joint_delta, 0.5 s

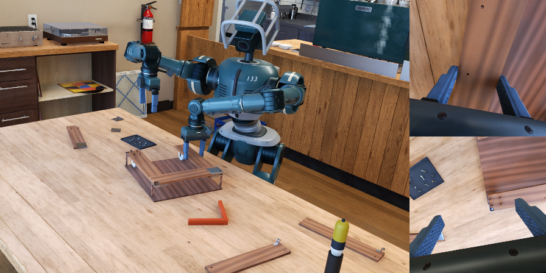R joints 119 56 -100 106 -71 99 -97, 420 -261 251, 0 0 -100, 54 84 0, 110. L joints 99 4 -106 96 -83 74 -34, 381 -56 71, 1 0 -100, 83 -56 1, 60. Torso joints 301. Base. Camera 1882 700 803, -84 -40 -36, -46 89 8

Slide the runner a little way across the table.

L498503500504503499500520 B500500500
